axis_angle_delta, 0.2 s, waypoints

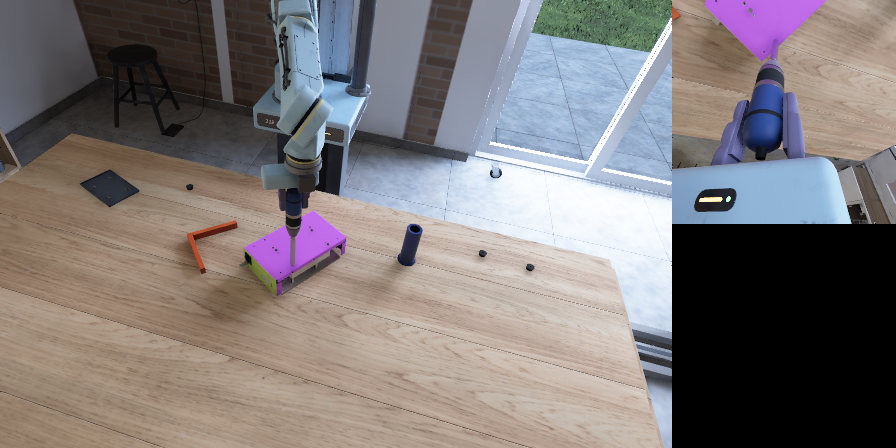R 697 228 260, 1 -1 -100, -49 87 -1, 34. Base. Camera 1325 427 825, -71 -14 -69, -26 96 7

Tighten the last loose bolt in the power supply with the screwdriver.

position: 0.0 0.0 -0.5; rotation: 0.01 0.14 0.99 0.5; gripper: 0.0
